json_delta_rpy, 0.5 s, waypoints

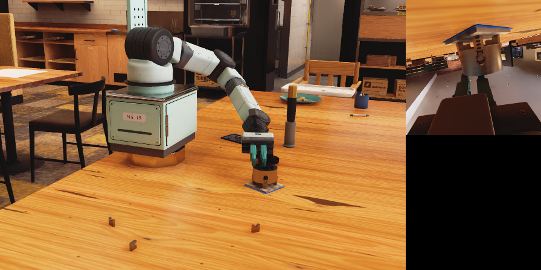R 382 -93 76, 31 -92 -25, 95 32 0, 17. Camera 705 -1314 498, -36 89 -27, 93 38 1

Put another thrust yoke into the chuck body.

{"arm": {"position": {"x": -9.7, "y": -3.1, "z": 7.2}}}
